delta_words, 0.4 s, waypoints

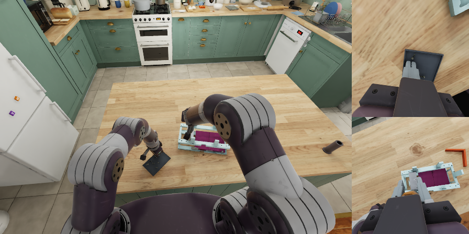R 83 600 502, 9 78 62, 99 -1 -13, 35. L -118 868 426, 5 100 5, 71 0 -70, 2. Base. Camera 884, 0 76 65, 100 0 0

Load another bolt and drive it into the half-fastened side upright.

R right 2 down 5 near 1 tipaway 0 close 10 L down 1 close 2 B500500500
